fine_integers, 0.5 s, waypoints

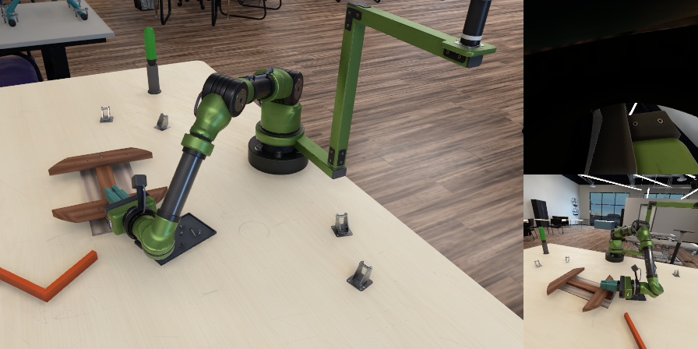R 467 69 64, 17 -98 -7, 99 17 -2, 6. Camera 602 977 674, -42 -74 -54, -88 47 3
46657,6880,6357,11235,13520,-10677,604

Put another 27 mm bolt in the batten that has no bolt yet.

46678,6868,6301,11233,13501,-10672,2104
